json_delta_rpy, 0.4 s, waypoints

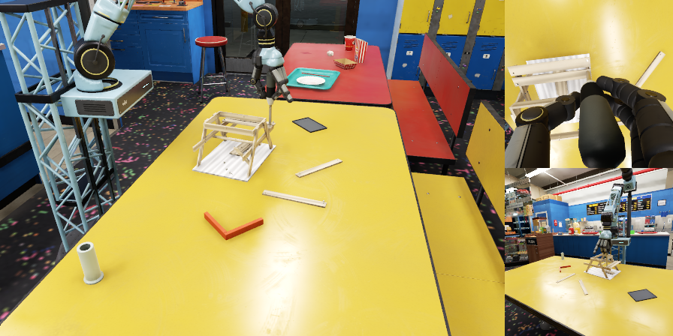R 684 100 244, 5 -4 -100, 91 -40 6, 23, tips 0 -20 175, 30 19 177, 0 26 178, -30 107 171. Base. Camera 826 -1326 729, -12 86 -49, 99 14 -1

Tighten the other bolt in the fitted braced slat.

{"arm": {"position": {"x": 4.5, "y": -3.4, "z": 0.9}, "rotation": {"roll": 0.2, "pitch": -0.3, "yaw": 23.6}, "grip": 0.06, "thumb": {"thumb_x": 0.0, "thumb_y": 24.0, "thumb_z": -10.1}, "index": {"index_x": 0.0, "index_y": -20.0, "index_z": -8.1}, "middle": {"middle_x": 0.0, "middle_y": -20.9, "middle_z": -7.8}, "ring": {"ring_x": 0.0, "ring_y": 0.2, "ring_z": -0.1}}}
